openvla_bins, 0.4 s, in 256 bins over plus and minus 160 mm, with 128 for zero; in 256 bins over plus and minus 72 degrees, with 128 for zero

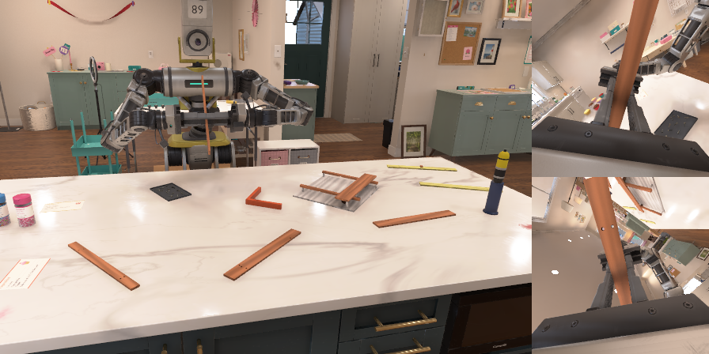R -217 -198 1316, 98 -6 21, -17 43 89, 26. L -193 -199 1321, -97 6 -22, -17 43 89, 26. Base. Camera 559, 2 -94 -34

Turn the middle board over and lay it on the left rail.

128 128 128 128 128 128 132 128 128 128 128 128 128 37 128 128 128
